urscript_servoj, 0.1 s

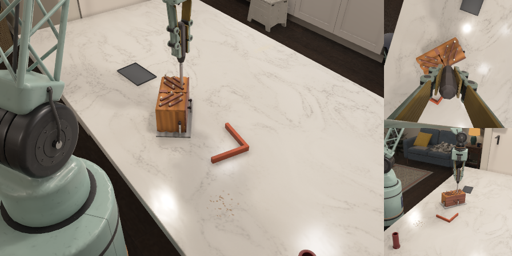R joints 12 23 123 0 35 101, 614 -117 263, 0 0 -100, 92 -39 0, 28. Torso joints 111. Base. Camera -384 -426 822, 73 20 -65, 26 -97 0
servoj([0.2010, 0.3946, 2.1412, -0.0022, 0.6086, 1.7642])
rq_move(214)
set_torso([0.111])
set_base([0.000, 0.000, 0.0000])

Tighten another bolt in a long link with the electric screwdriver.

servoj([0.2015, 0.3945, 2.1459, -0.0003, 0.5980, 1.7618])
rq_move(255)
set_base([0.000, 0.000, 0.0002])
